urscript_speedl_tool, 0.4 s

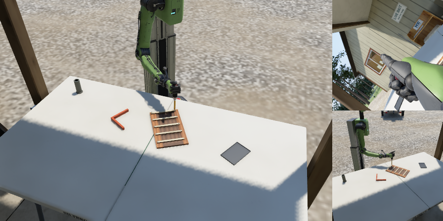R 106 985 1368, 94 -12 -31, -33 -11 -94, 0, tips 66 95 80, 22 34 64, 5 31 59, -11 30 58. Base. Camera 1197, -1 65 76, 100 1 0

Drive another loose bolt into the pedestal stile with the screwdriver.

speedl(in_tool([-0.010, -0.001, -0.001, 0.00, 0.00, 0.00]), a=5)
rq_move(255)
set_thumb([0.000, 0.000, 0.000])
set_index([0.000, 0.000, 0.000])
set_middle([0.000, 0.000, 0.000])
set_ring([-0.002, -0.001, -0.003])
set_base([0.000, 0.000, 0.000])
